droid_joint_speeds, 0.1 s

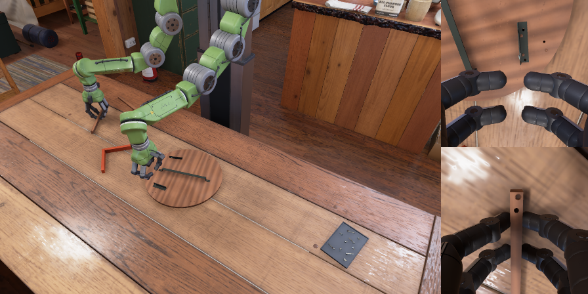R joints 30 -8 30 75 40 -119 -115, 413 -391 780, 0 0 -100, -59 81 -1, 5, tips 18 -8 146, 18 13 146, -18 12 146, -18 -9 146. L joints -7 27 25 41 45 -123 -126, 588 129 842, -12 -3 -99, 99 7 -12, 14, tips 18 15 130, 18 -15 131, -18 -15 130, -18 15 131. Torso joints 753. Base. Camera 1112 807 1710, -61 -42 -68, -56 83 0

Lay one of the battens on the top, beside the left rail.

[0.00, -0.11, 0.24, 0.09, 0.21, -0.35, 0.20, 1.00, 0.000, 0.000, 0.000, 0.000, 0.000, 0.000, 0.000, 0.000, 0.000, 0.000, 0.000, 0.000, 0.00, 0.00, 0.00, 0.00, 0.00, 0.00, 0.00, 0.89, 0.000, 0.000, 0.000, 0.000, 0.000, 0.000, 0.000, 0.000, 0.000, 0.000, 0.000, 0.000, 0.000, 0.000, 0.000, 0.00]
